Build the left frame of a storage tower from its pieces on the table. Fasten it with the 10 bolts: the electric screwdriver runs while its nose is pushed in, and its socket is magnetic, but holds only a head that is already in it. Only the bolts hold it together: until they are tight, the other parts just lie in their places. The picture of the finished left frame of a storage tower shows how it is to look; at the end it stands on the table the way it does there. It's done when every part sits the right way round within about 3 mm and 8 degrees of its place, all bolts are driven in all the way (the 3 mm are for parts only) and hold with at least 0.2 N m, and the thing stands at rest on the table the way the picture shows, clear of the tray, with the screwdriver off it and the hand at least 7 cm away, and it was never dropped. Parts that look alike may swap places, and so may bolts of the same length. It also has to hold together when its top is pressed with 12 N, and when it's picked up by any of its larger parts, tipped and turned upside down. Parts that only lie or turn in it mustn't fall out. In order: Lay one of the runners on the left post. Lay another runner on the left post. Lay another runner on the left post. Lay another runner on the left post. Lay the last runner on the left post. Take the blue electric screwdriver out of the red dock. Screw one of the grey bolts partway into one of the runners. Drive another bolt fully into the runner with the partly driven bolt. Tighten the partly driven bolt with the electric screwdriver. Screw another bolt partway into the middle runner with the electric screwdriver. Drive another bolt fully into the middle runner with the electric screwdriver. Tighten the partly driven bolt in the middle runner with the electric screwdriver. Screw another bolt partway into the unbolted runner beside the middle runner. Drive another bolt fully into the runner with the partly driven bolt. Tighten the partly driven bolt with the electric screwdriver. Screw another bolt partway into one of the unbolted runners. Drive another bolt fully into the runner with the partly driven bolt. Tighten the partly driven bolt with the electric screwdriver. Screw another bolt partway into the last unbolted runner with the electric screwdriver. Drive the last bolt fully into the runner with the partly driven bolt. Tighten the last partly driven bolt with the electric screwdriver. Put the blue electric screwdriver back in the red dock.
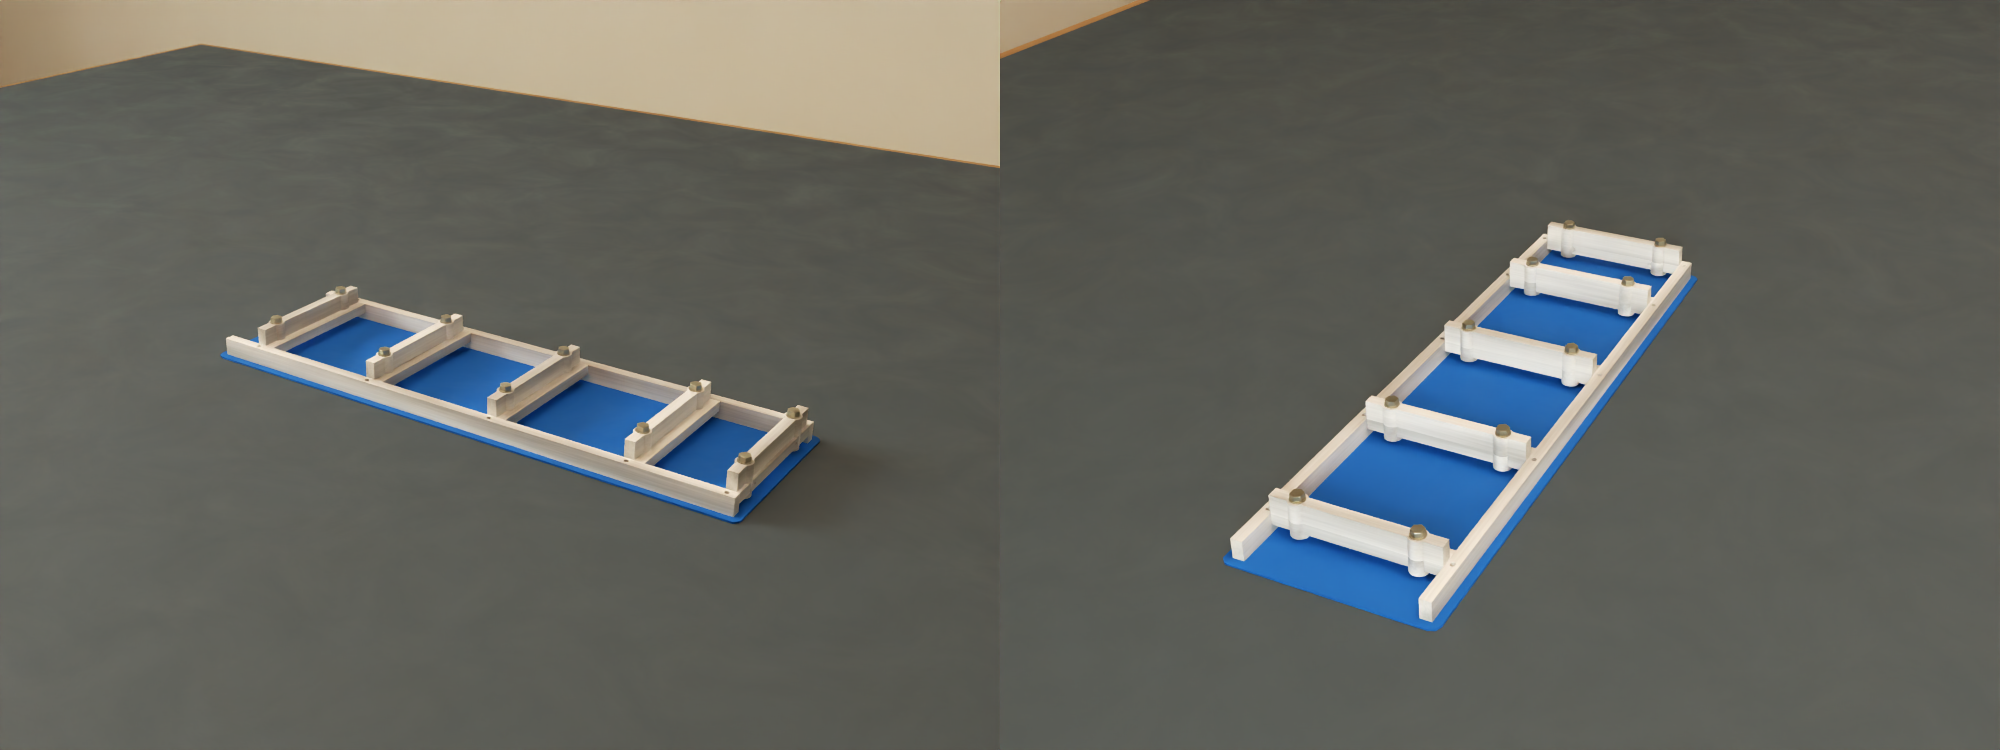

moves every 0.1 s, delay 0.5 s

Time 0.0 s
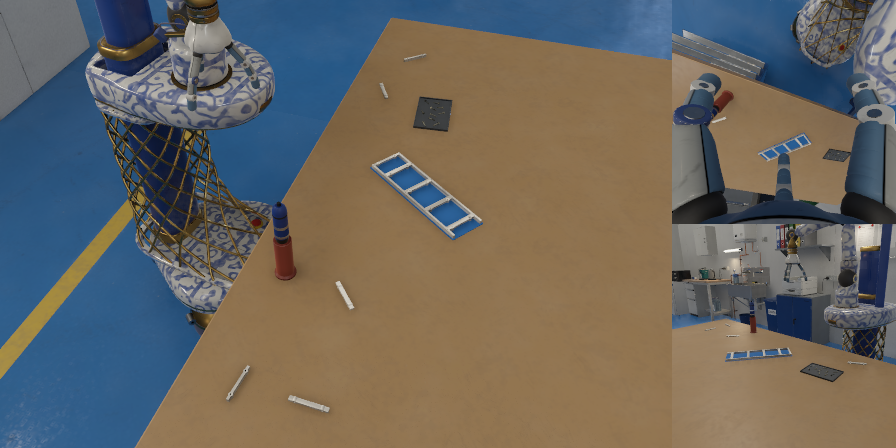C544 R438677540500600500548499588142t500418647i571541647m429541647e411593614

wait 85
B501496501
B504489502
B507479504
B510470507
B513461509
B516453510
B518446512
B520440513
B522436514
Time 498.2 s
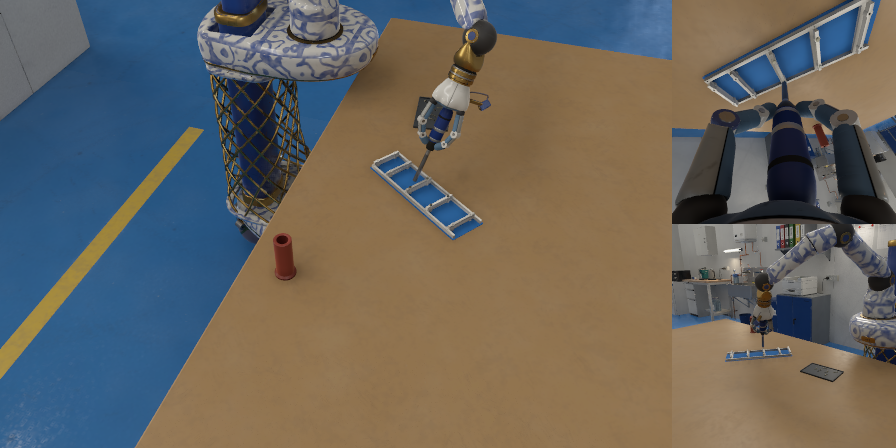C544 R558726553465590473472463412020t500483646i519513646m487508646e550629634

R498503498505503493500
R499503500
R499502500501500499500
hold
hold
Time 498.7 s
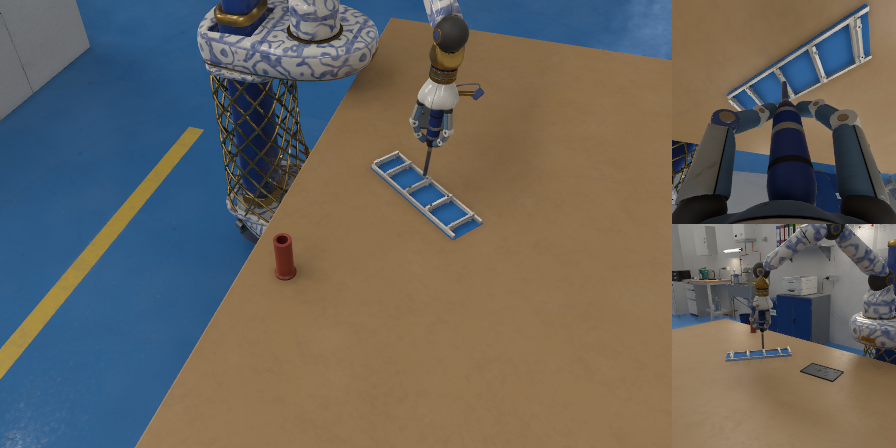C544 R556723552494600493454491412020t500483646i519513646m488508646e534622623

hold
hold
hold
hold
Rm534485474
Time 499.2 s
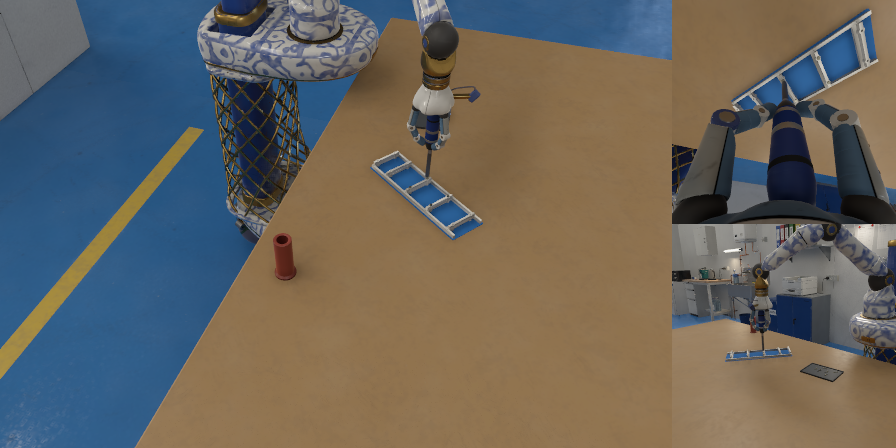C544 R556724551500600498452498413020t500483646i519513646m488508646e532622620

Rt500529481
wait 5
B500501500
Rm534486474 B501502500
hold
hold
hold
Ri463476468
hold
hold
hold
hold
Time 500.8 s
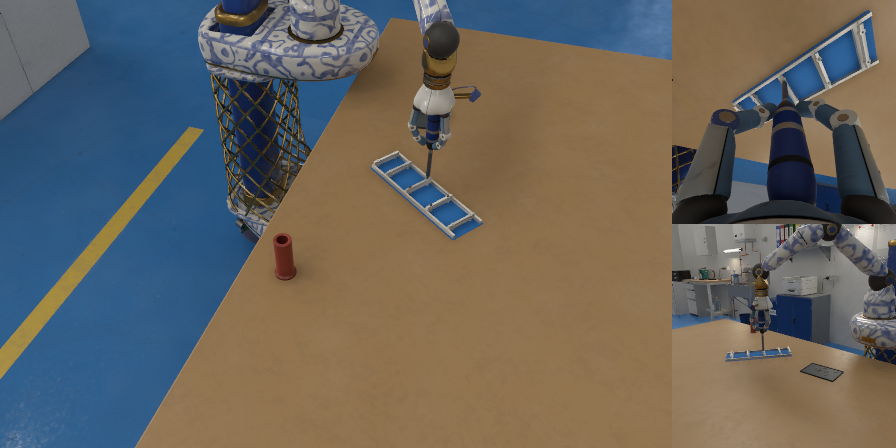C544 R556724552500600498452498413020t500483646i519513646m488509646e532622620

hold
hold
hold
hold
hold
Rm534486475
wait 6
R500500500
R500503500
R500505500e500506500
hold
hold
hold
hold
hold
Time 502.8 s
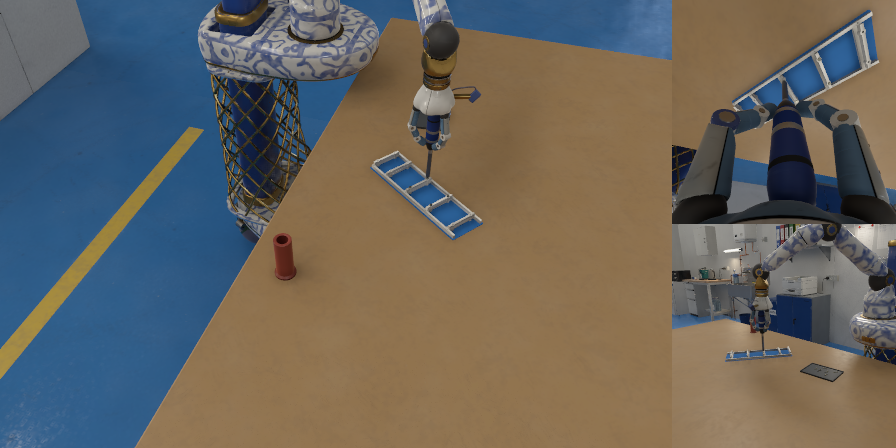C544 R556725552500600498452498413020t500483646i519513646m488509646e532622620

hold
hold
Ri463476467
hold
hold
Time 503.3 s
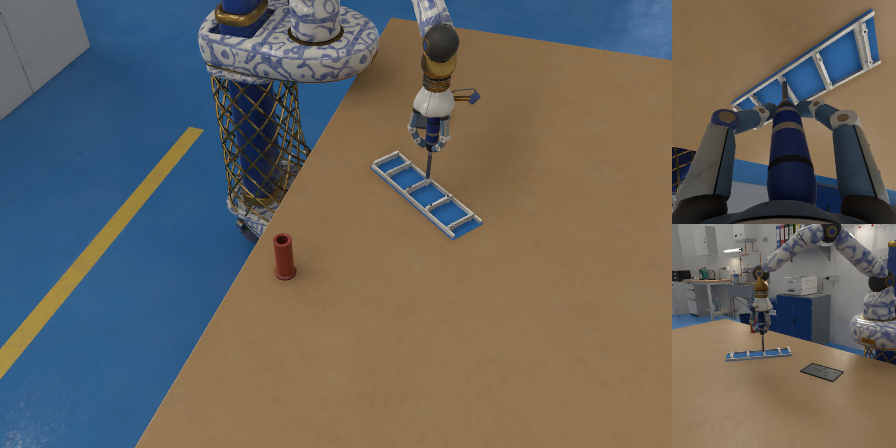C544 R556726552500600498452498413020t500483646i519513646m488509646e532624620

hold
hold
R500502500
R500505500
R500506500
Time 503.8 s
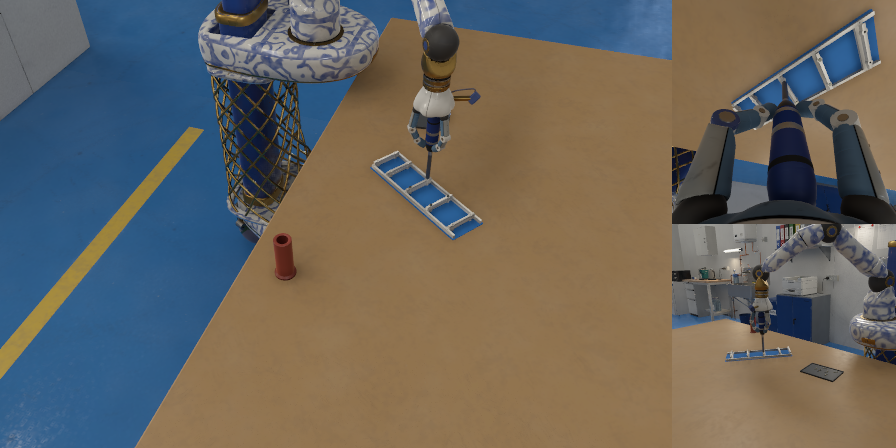C544 R556726552500600498452498413020t500483646i519513646m488509646e532624620

R500507500
R500507500
R500507501
R501508500m534487475
hold
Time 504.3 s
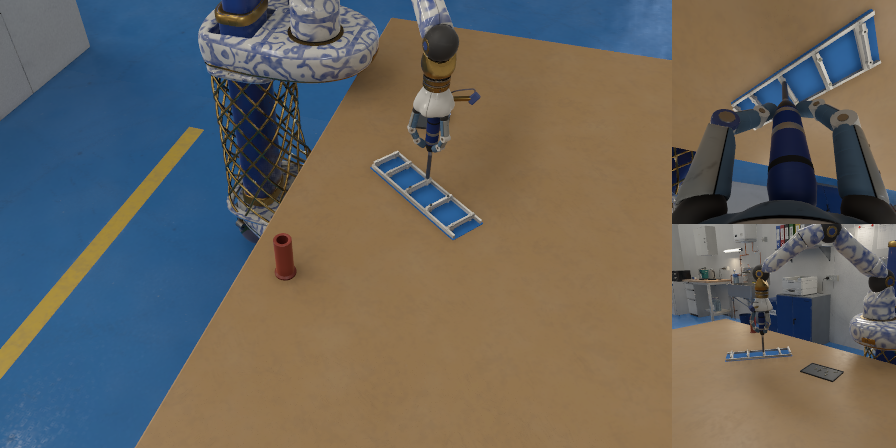C544 R556726552500600498452498413020t500483646i519513646m488509646e532624620

R500509500t500528482i464477471m533479469
hold
hold
R500507500m533480470
R500508500
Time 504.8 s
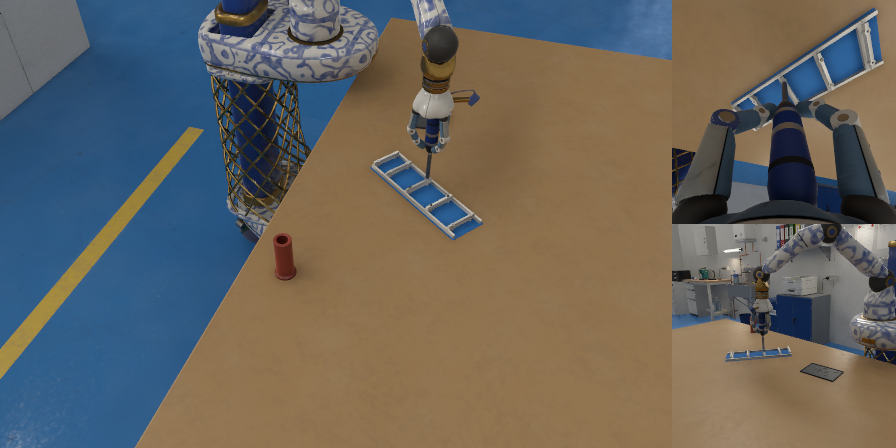C544 R556727552500600498452498413020t500483645i519513646m488509646e532624619

R500509500
hold
hold
R500509500
hold
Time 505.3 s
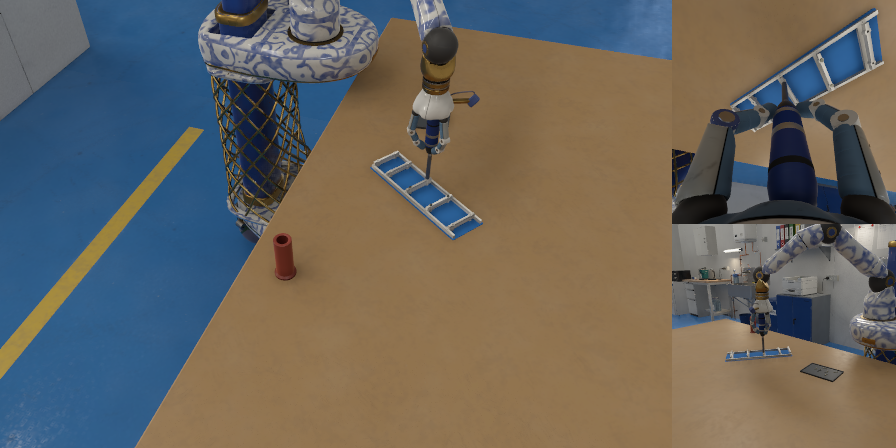C544 R556727552500600498452498413020t500483645i519513646m488508646e532625619

R500509500
hold
R500510500
hold
R500509500
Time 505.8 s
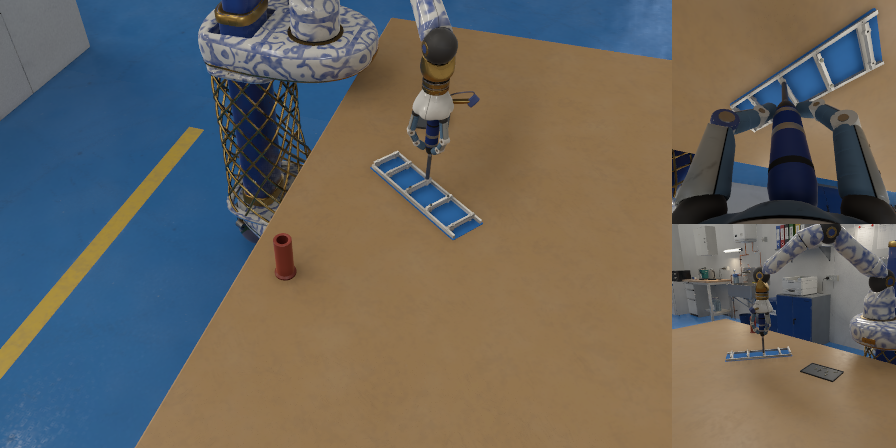C544 R556728552500600498452498413020t500483645i519513646m488507646e532625619

hold
hold
R500509500
hold
R500510500
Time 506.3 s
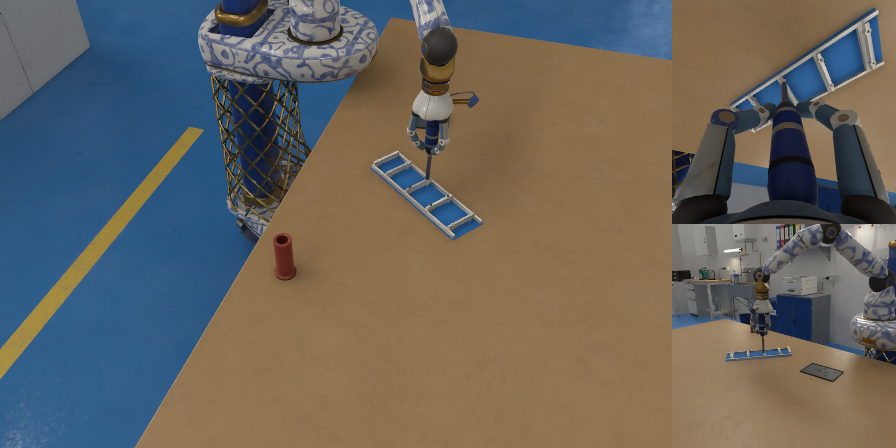C544 R556728552500600498452498413020t500483645i519513646m488507646e532625619

hold
Rm530478471
hold
R502509500
hold
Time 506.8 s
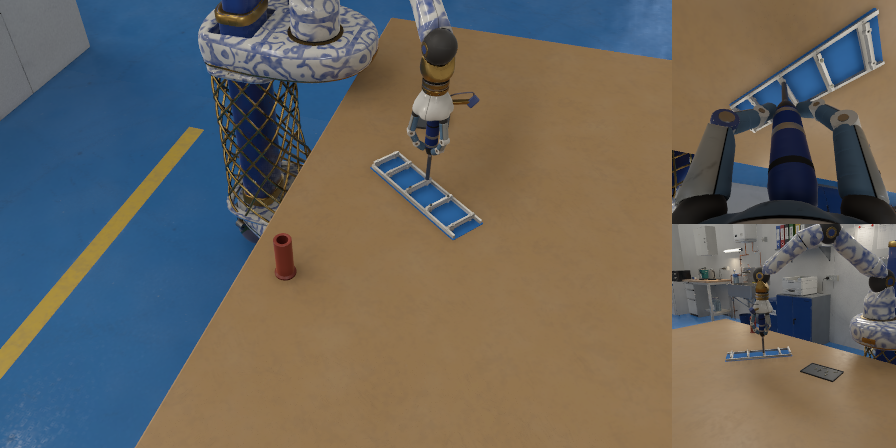C544 R556728552500600498452498412020t500483645i519512646m488508646e532625619

hold
hold
hold
hold
hold
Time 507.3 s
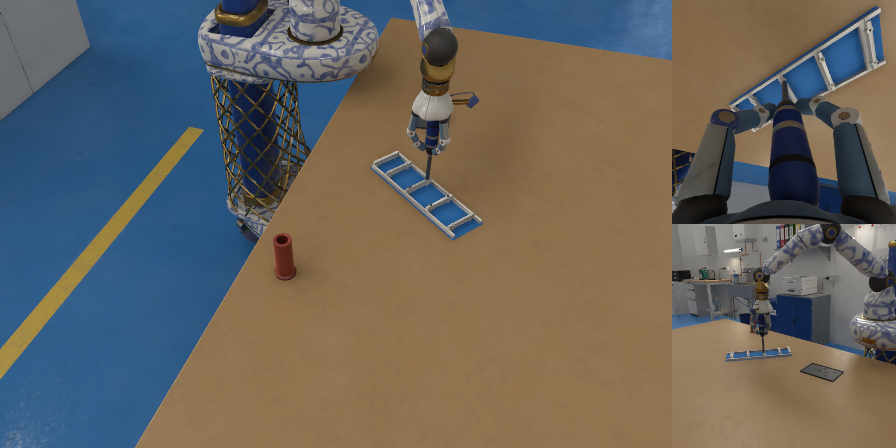C544 R556728552500600498452498412020t500483645i522511646m490509645e533625619

hold
hold
hold
hold
hold
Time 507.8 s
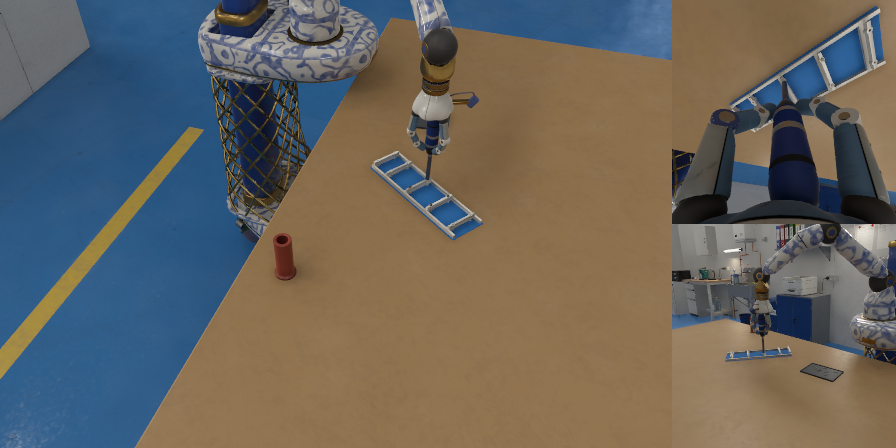C544 R556728552500600498452498412020t500483645i521511646m490509645e533625619

hold
R501510499t500522488i469483481m524483480
Rt500508497i488494496m509494495
Rt500499500i500500501m500501500
R501510500t500499500i501500500m500501500
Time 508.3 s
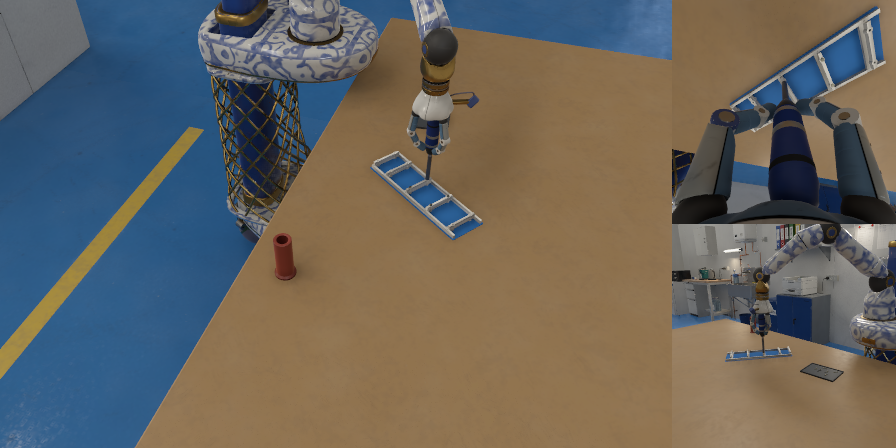C544 R556728552500600498452498413020t500483645i521511646m490509645e533625619

Rt500499500i502500500m500501500
Rt500499499i502501499m499501499
Rt500495500i505502500m495503500
Rt500494500i504502500m490504500
Ri501501500m490503501
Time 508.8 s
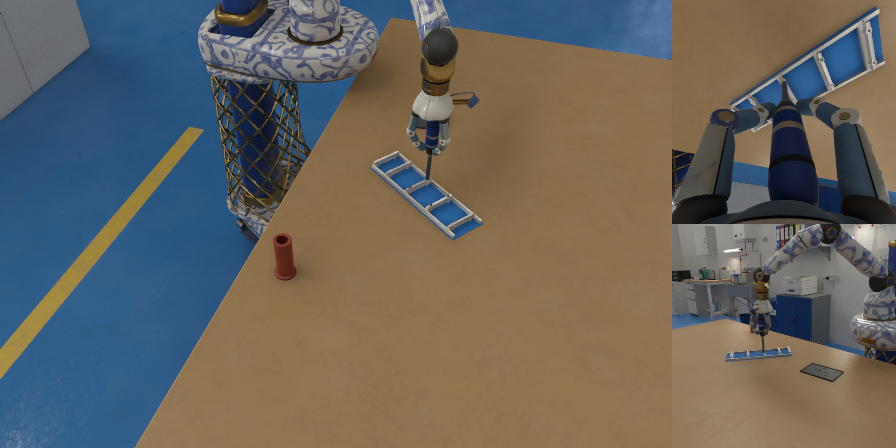C544 R556728552500600498452498412022t500482646i521512647m489509646e533625619

Ri498500500m494501501
R500509500i497499500
R501504499499500498500t500500501i497499500
R502499499498500495500t500501501i497499500m502498500
R502498499498500496500t500502499i496498498m505497498
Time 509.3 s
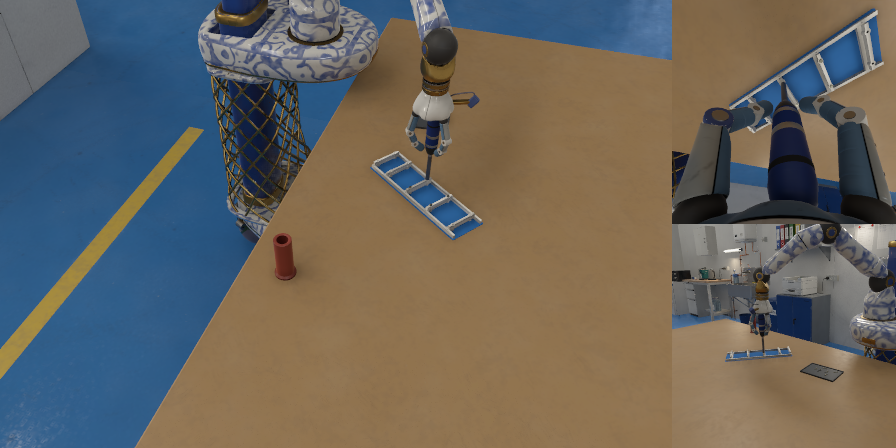C544 R556728552500600497452498413034t500476646i526514647m483513646e532625619

Rt500510496i486492494m514492494
Rt500517493i479488489m521488489
hold
R500499500t500505498i491495496m509495496
R501497500501500500500t500501499i495497498m505497498
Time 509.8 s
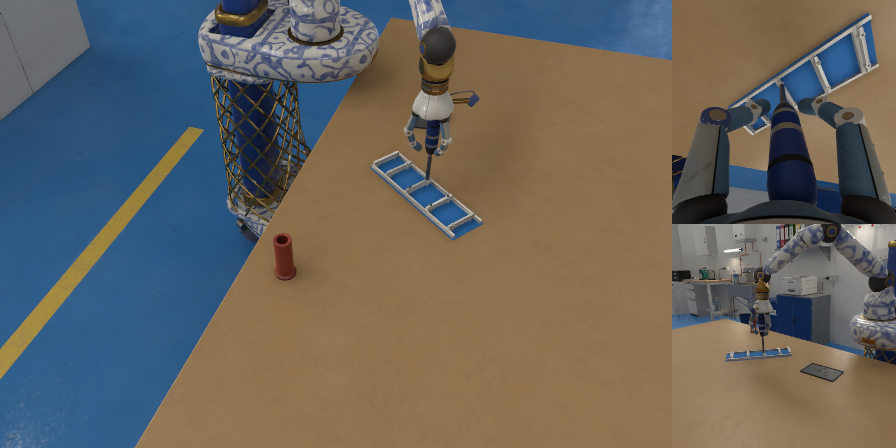C544 R557728551503600496451498413037t500474647i524513647m477514647e531623620

R501497500504500503500t500500501i497498499m503498499
R501497499507500507500t500499501i498499500m501499500
Ri499500500
R500499500502500502500t500499500i500501500m500501500
Rm500501500
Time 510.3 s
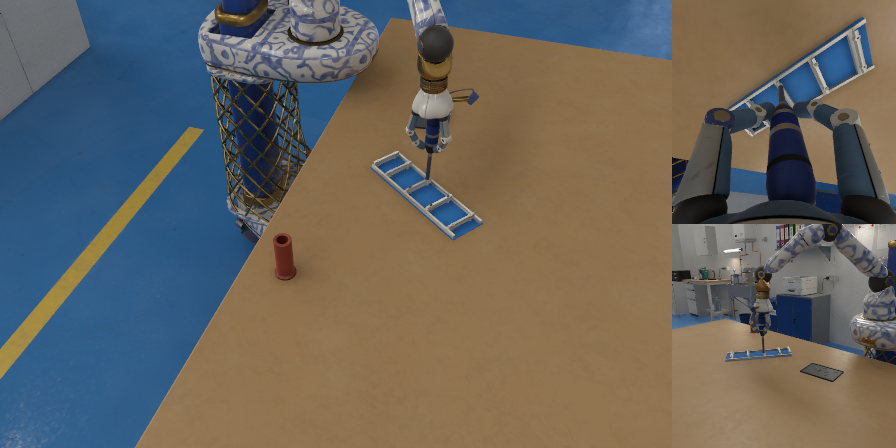C544 R557727551505600495451498413023t500480645i518510645m484510645e531622620

Rt500501499i499500499m501500499
Rt500505498i494497497m506496497
Rt500509496i488493494m511493494
Rt500514494i482490491m518490490
Rt500514494i482490491
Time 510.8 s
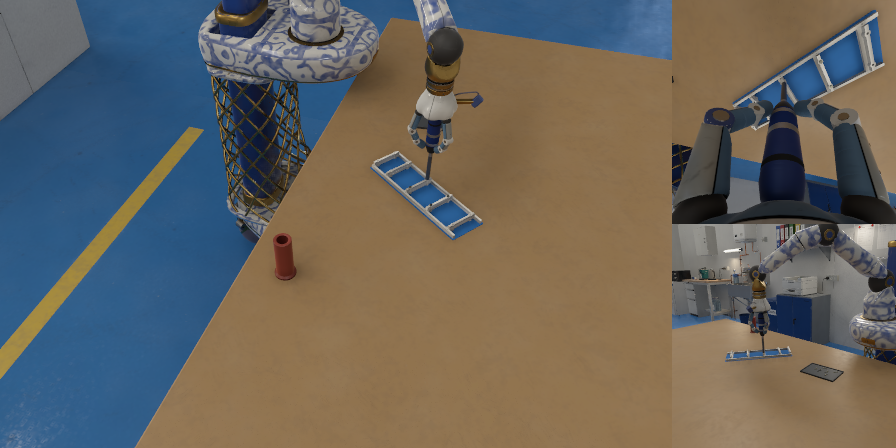C544 R557726551499600501451501413028t500477646i519511646m482510646e533626618

R500500500t500513494i483490491
R500501500t500512495i485491492m515491492
Rt500510495i486492492m514492492
Rt500510496i487492493m513493493
Rt500509496i488493494
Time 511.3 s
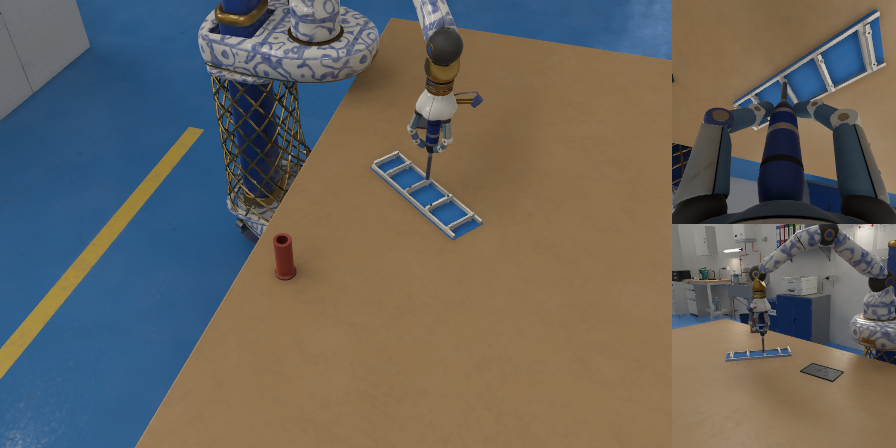C544 R557726551499600502451501413024t500479645i518510645m483510645e533626618

R500501500
hold
Ri488492494
R500501499t500510496
R500502499
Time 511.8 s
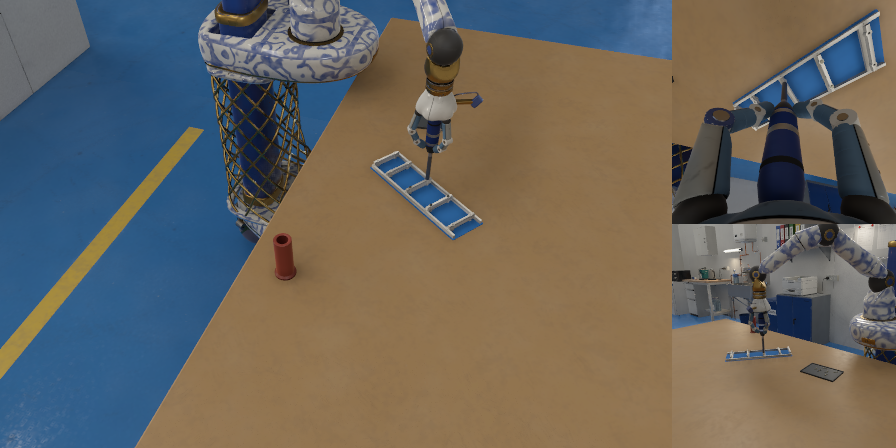C544 R557726551499600502451501413023t500479645i517510645m484509645e533627618

hold
R500500500
Rm512493494
Ri487493494
hold
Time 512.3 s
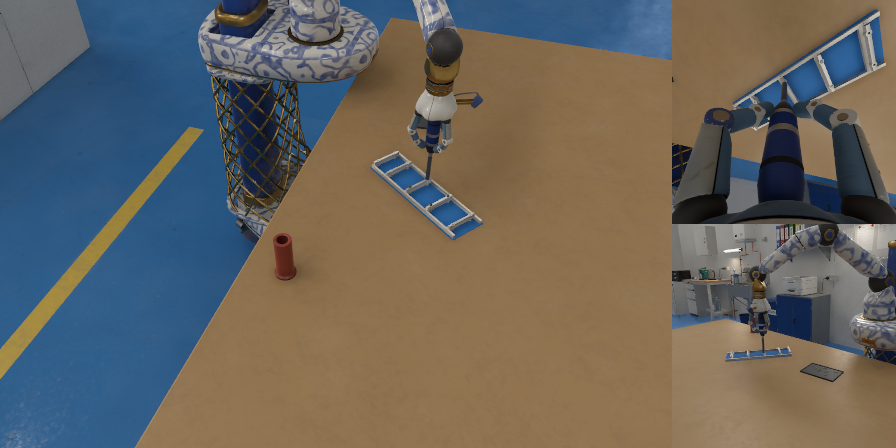C544 R557726551499600502451501413024t500479645i517510645m484509645e533627618

hold
hold
Ri488493494
Rm512494494
Rt500509496
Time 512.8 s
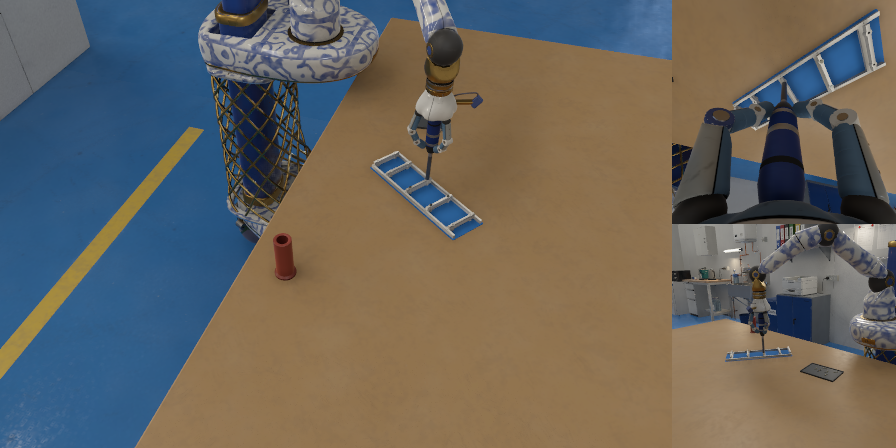C544 R557726551499600502451501413024t500479645i517510645m484509645e533627618

hold
hold
hold
hold
Rt500504498i494497497m506497497
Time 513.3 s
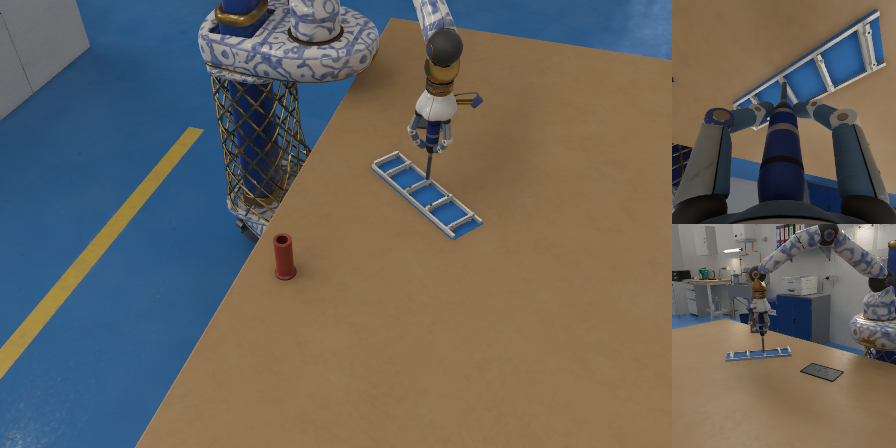C544 R557726551499600502451501413024t500479645i517510645m484509645e533627618

R501500500t500499500i500500501m500500501
Ri501500500m499500500
Rt500499500i501501500m499501500
Rt500498500i502501499m499501499
Rt500498500m499501500
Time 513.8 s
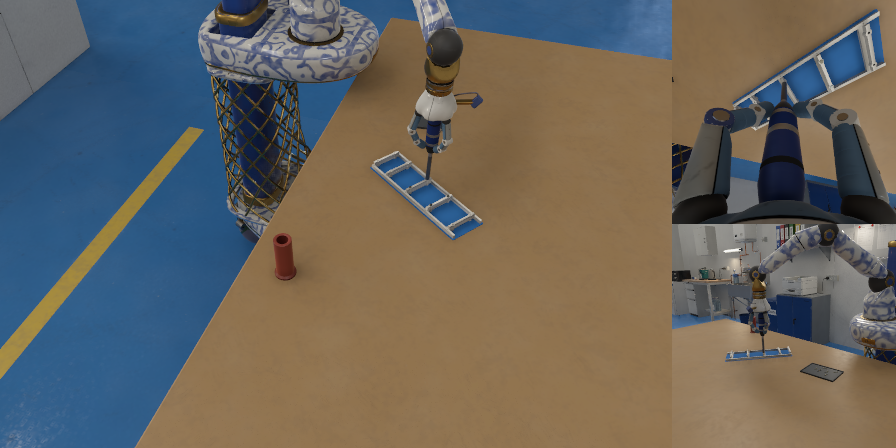C544 R557726551499600502451501413024t500479645i517510645m484509645e533627618

Rm499501500
hold
R499500500501500501500t500499500i502501501m497502500
R498500502503500502500t500498501i503502502m498501501
R498500502503500503500t500502501i499500502m502499501
